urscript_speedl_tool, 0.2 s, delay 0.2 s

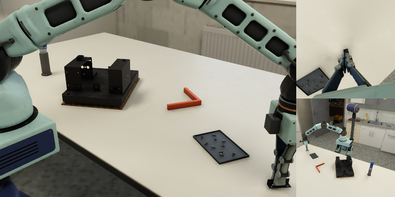R 309 485 601, 0 100 0, 7 0 -100, 0. Base. Camera 514, 0 42 91, 100 0 0

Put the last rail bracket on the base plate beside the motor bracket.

speedl(in_tool([-0.108, -0.124, -0.048, 0.00, 0.00, 0.00]), a=5)
rq_move(255)
set_base([0.000, 0.000, 0.00])
